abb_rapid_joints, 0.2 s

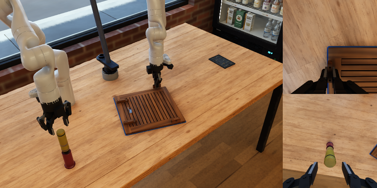R joints -56 31 -49 90 24 70 14, 469 -521 996, 0 0 -100, -17 98 0, 59. L joints 46 29 7 131 -10 20 -98, 299 126 808, 0 0 -100, 92 -39 0, 9. Camera 1337 -752 1770, -64 47 -61, 62 79 -4
T_ROB_R: MoveAbsJ [-56.3,31.2,-48.7,89.7,24.0,70.2,13.6], vmax, fine, tool0;
T_ROB_R: g_MoveTo 59.2;
T_ROB_L: MoveAbsJ [45.7,29.3,7.1,131.0,-9.8,20.0,-97.6], vmax, fine, tool0;
T_ROB_L: g_MoveTo 9.2;

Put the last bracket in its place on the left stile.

T_ROB_L: MoveAbsJ [45.2,29.9,6.8,131.1,-10.0,19.3,-97.2], vmax, fine, tool0;
T_ROB_L: g_MoveTo 0.5;
